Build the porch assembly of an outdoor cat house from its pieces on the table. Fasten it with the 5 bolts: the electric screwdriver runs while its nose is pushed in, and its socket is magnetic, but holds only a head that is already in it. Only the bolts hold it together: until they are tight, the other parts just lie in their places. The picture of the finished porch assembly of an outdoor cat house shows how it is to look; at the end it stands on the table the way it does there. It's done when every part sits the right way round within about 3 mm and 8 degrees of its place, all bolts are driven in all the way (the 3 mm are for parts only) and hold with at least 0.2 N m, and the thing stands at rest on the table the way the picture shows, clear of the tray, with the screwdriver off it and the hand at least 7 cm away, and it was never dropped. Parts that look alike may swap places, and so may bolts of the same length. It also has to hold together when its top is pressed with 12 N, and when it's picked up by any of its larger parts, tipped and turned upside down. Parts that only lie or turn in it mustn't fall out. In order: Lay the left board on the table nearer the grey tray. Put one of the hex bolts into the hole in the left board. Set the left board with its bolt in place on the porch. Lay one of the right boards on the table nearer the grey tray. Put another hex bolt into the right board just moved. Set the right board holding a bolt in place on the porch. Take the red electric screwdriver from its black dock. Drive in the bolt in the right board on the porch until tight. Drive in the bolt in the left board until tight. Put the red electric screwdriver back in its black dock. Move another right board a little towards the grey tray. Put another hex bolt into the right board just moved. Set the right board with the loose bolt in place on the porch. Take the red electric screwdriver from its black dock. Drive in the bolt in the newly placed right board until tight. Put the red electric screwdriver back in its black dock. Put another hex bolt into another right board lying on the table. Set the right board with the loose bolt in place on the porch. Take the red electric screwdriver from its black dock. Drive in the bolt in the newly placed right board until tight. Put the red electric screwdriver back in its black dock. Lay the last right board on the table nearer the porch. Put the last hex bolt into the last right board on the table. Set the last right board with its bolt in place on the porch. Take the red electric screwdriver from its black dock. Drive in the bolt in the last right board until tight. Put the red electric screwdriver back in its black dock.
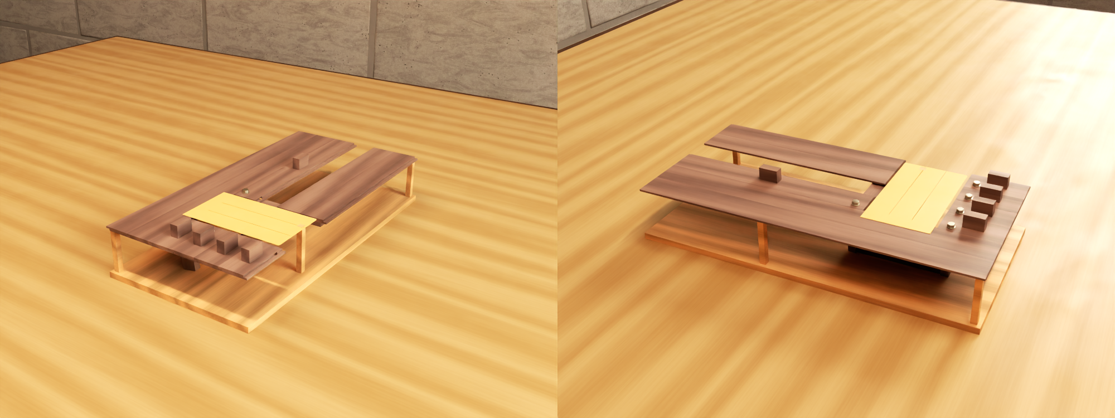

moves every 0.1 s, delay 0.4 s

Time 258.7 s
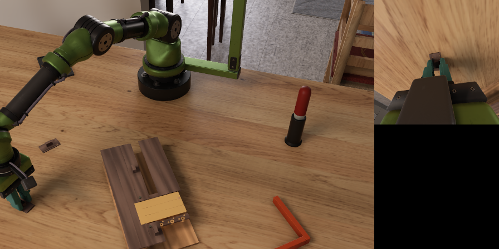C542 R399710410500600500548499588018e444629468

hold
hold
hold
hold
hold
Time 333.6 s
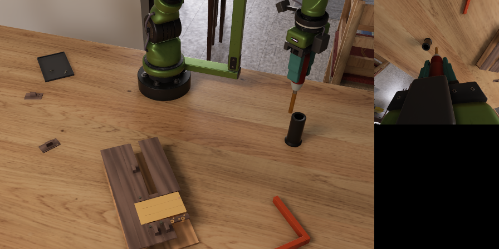C542 R560650455500600500427500432031e497587502

R461504464
R461504465
R461505465
R461504465
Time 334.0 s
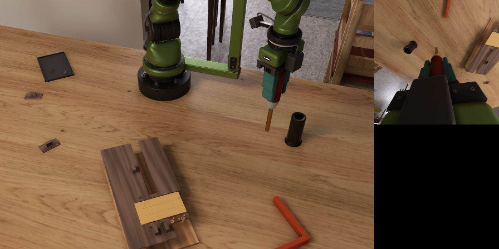C542 R543652440500600500427500432031e492588498

R461504465
R461504466
R461504465
R461504465
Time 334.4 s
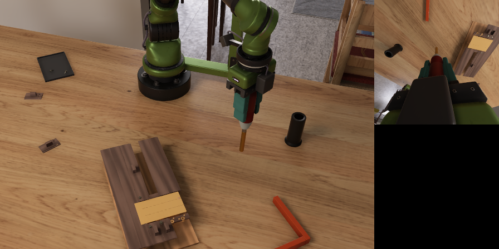C542 R526654425500600500427500432031e488591491

R461505464
R461505465
R463505467
R466507470
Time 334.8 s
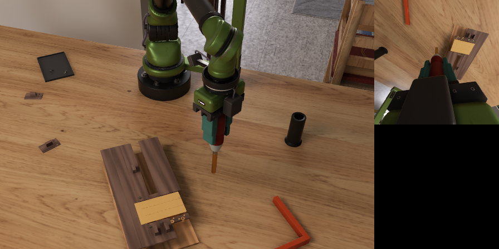C542 R512656411500600500427500432031e485595484

R471509474
R480510481
R489510488
R495509494500500500500
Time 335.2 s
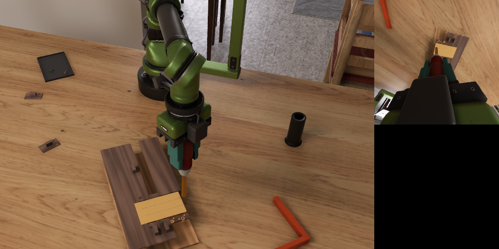C542 R493658395500600500427500432031e481609470

R498506498
R500502500
hold
hold
